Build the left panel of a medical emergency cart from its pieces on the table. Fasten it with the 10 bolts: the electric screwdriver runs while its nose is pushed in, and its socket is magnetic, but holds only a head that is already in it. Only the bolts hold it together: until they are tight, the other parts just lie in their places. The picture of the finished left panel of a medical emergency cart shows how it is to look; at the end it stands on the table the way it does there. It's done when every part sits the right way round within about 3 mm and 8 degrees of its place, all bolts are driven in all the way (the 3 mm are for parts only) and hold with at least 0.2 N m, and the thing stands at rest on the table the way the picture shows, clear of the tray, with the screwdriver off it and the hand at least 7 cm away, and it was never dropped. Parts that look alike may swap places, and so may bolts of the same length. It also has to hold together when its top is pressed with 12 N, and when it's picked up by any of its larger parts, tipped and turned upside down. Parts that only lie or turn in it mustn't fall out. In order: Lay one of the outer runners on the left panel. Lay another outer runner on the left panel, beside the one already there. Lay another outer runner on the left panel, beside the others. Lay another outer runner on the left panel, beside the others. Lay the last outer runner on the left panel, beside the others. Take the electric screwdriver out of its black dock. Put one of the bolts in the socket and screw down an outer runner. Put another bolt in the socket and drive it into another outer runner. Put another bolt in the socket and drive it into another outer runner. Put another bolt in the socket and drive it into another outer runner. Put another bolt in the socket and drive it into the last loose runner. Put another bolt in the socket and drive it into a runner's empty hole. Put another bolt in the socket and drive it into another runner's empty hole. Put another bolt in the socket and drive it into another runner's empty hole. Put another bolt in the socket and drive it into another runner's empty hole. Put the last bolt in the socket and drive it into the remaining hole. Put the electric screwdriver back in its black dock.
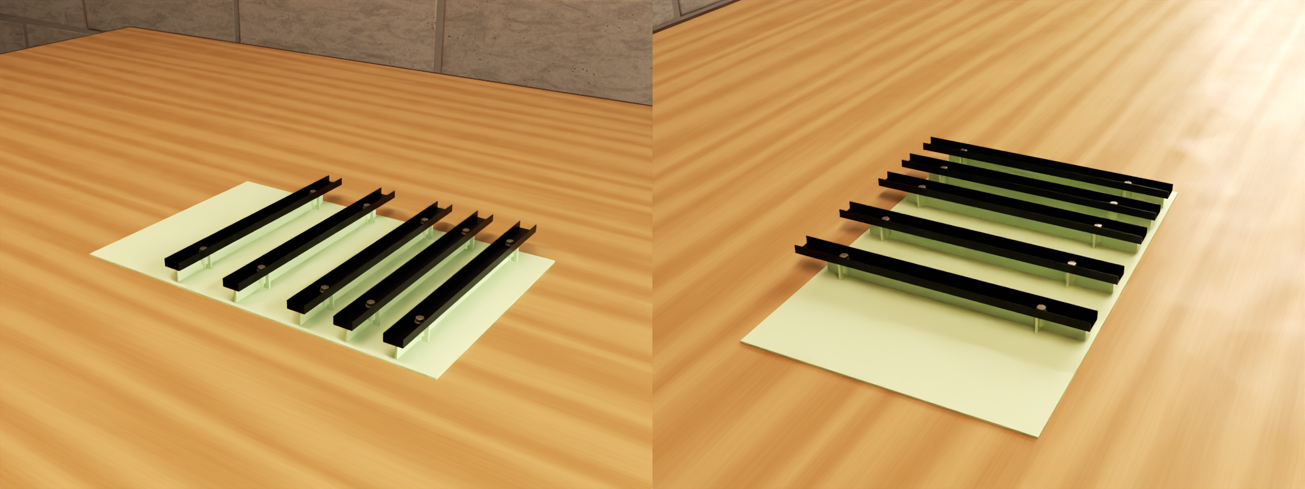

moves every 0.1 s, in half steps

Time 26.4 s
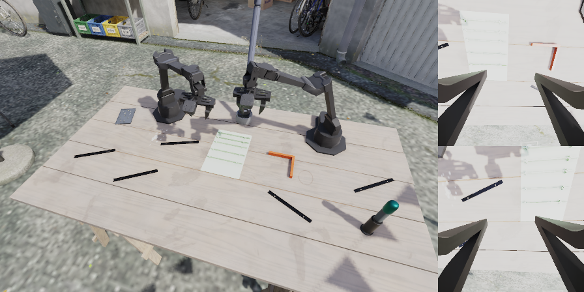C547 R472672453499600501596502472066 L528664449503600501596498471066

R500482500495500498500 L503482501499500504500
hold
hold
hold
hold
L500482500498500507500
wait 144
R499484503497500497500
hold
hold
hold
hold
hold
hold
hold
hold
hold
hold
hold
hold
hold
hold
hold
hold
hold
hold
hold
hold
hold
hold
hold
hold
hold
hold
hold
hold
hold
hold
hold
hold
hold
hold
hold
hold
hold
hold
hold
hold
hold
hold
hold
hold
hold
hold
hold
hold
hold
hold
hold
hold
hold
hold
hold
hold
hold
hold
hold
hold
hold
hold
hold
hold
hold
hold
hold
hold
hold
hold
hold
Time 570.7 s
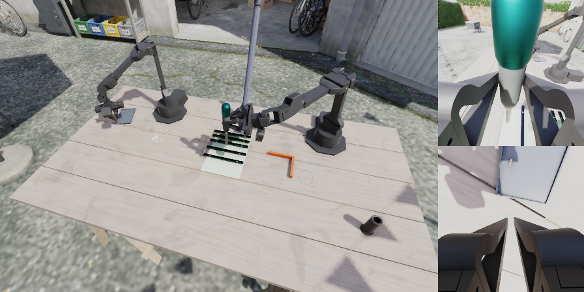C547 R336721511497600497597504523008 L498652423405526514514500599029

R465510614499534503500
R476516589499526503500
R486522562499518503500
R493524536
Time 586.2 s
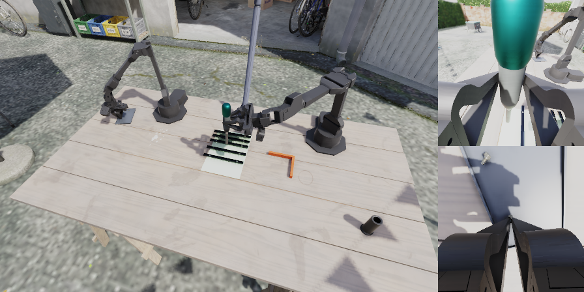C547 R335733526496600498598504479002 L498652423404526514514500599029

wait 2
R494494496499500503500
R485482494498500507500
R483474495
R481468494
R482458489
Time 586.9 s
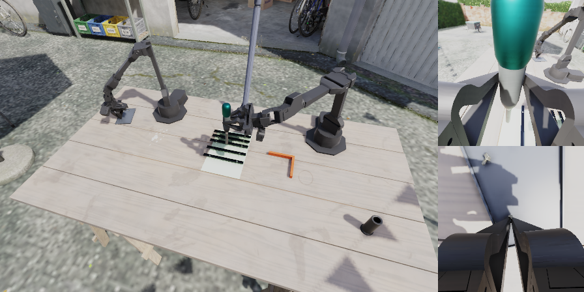C547 R335732526496600498598503479002 L498652423404526513514500599029

R483448481494502508500
R487444462490506508500
R488444436486510507500
R492454405480514505500
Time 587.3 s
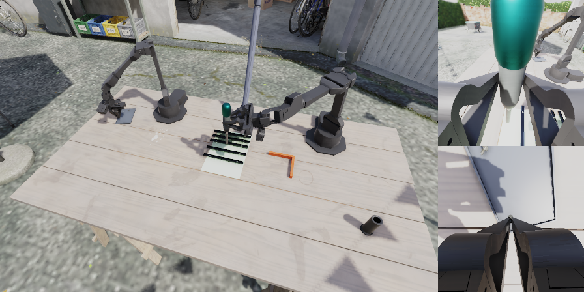C547 R335727521496600494597502475002 L498652423404526513514500599029

R498470378475518500500
R506478360472522497500
R514482351470524493500
R523482348469524490500
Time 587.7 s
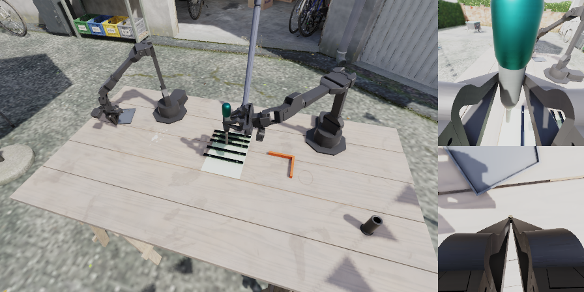C547 R338725501498598480593494464002 L498652423404526513514500599029

R529480346468524488500
R537476350469524485500
R542474354471524483500
R550472358472524480500
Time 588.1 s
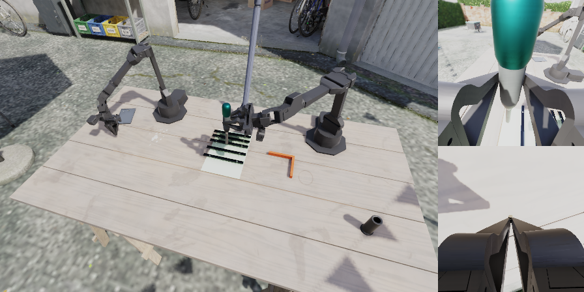C547 R345724478505594466586479453002 L498652423404526513514500599029

R560472361473524478500
R567472363476524474500
R574472366478522474500
R580470371479522471500
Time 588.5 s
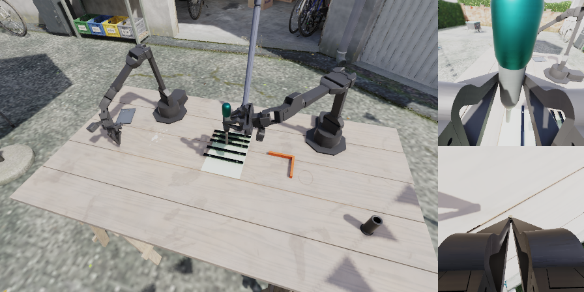C547 R357721458514588455574461446002 L498652423404526513514500599029

R586468377479522469500
R593464383482522466500
R600460387483522464500
R608458390485520463500
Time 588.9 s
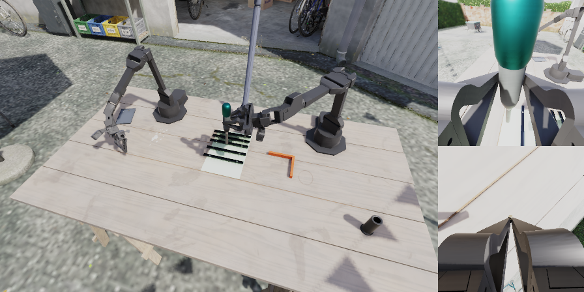C547 R373718442524580446557443441002 L498652423404526513514500599029

R614458397487518462500
R616456402491518461500
R617454409492518458500
R618454414494518458500
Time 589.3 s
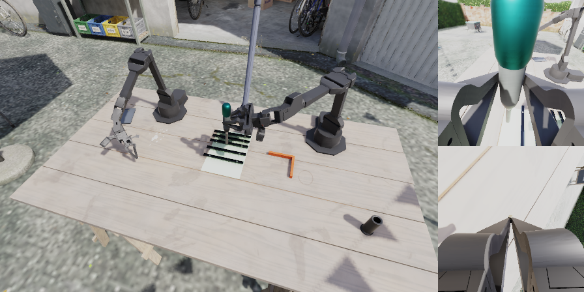C547 R392714428536572441536431438002 L498652423404526513514500599029

R620454420495516455500
R627454428499516454500
R632456435501516453500
R637458442503514454500
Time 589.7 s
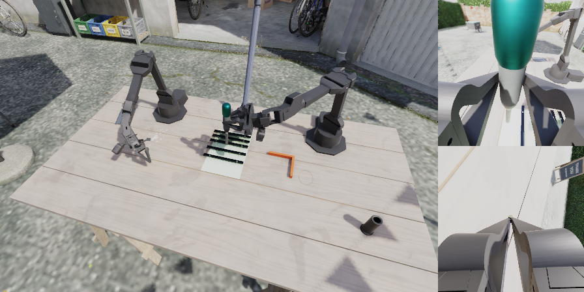C547 R412710418548563438511426434002 L498652423404526513514500599029

R638456448507514453500
R641454455509512452500
R643454461511512452500
R643456467513510451500
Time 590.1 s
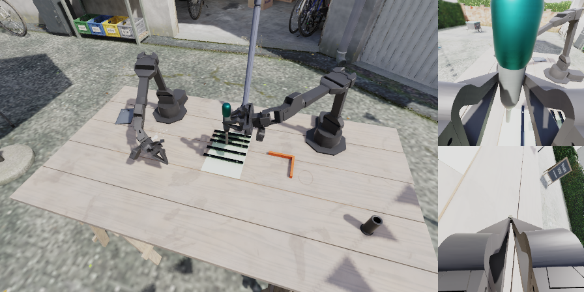C547 R434707413558554439488432428002 L498652423404526513514500599029

R646458475515510450500
R647458483516510450500
R649456491521508450500
R650454499523508450500
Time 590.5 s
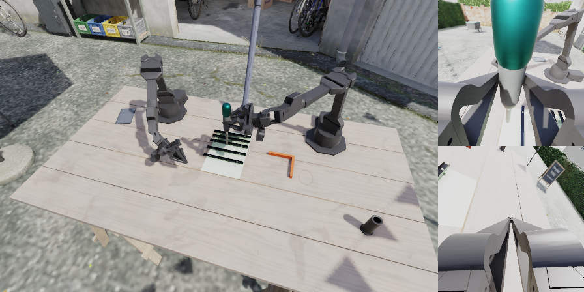C547 R457703411568544442467448421002 L498652423404526513514500599029

R648454506525506451500
R647454515528506452500
R645452522530504452500
R641452527529504454500
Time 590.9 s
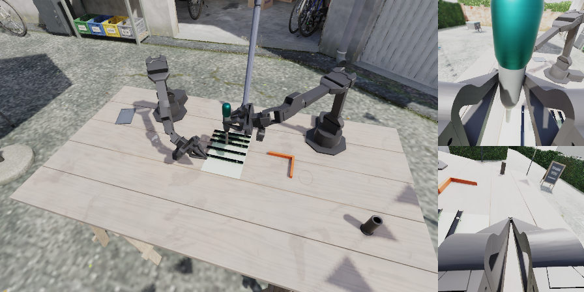C547 R480700415577536447454473415002 L498652423404526513514500599029

R633450530529504456500
R616442530525502462500
R594426527519502468500
R566420519509500476500
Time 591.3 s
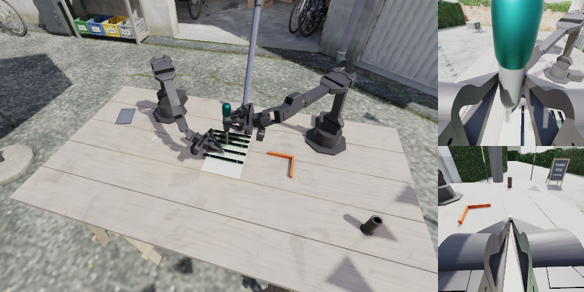C547 R498696420582529451450496414002 L498652423404526513514500599029

R539420510
R518418502496500489500
R508420499
R504428499
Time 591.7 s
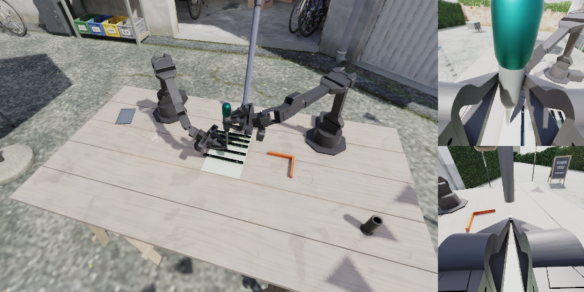C547 R501691422583528452450501414002 L498652423404526513514500599029

hold
hold
hold
hold
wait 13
